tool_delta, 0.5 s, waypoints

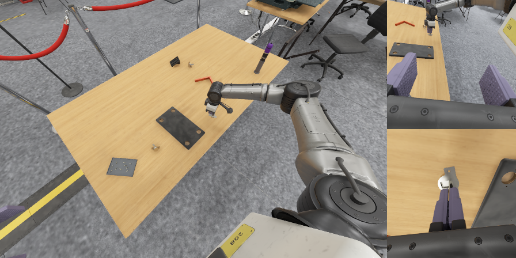R 112 653 459, 0 100 0, -43 0 -90, 0. L -387 343 -72, 81 9 58, 59 -7 -81, 94. Base. Head -36 62. Camera 1512, 0 89 46, 100 0 0

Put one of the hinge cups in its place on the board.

R460606496500499532499 L500500500
